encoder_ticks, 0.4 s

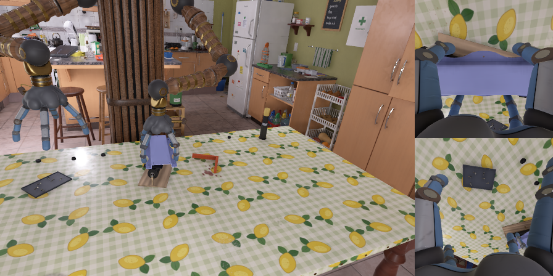R joints 74 66 -99 110 64 -89 -52, 584 -400 985, 0 1 -100, 0 100 1, 195, tips 0 -110 179, 146 0 158, 0 109 179, -146 0 158. L joints 29 52 -101 96 51 -84 -72, 562 -7 844, -1 0 -100, 81 58 0, 168, tips 0 94 179, 94 0 179, 0 -94 179, -94 0 179. Torso joints 498. Base. Camera 1577 -231 1394, -83 37 -42, 38 92 6
2895,2801,919,3301,2779,1030,1451,195,0,-110,179,146,0,158,0,109,179,-146,0,158,2378,2644,893,3135,2634,1089,1228,168,0,94,179,94,0,179,0,-94,179,-94,0,179,498,0,0,2048

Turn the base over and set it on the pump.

2895,2801,919,3301,2779,1030,1451,195,0,-110,179,146,0,158,0,109,179,-146,0,158,2378,2631,883,3115,2616,1108,1227,168,0,94,179,94,0,179,0,-94,179,-94,0,178,498,0,0,2048
